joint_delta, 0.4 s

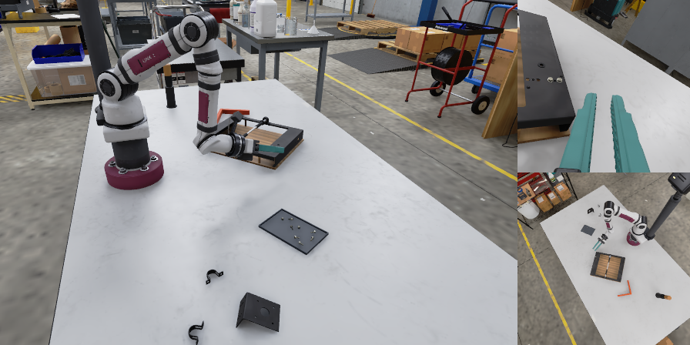R joints 39 54 133 106 89 -53, 426 -120 82, 93 17 -33, 29 -89 34, 15. Camera 53 -998 575, 29 81 -52, 94 -33 1

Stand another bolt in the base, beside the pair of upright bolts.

R592517430354463410500
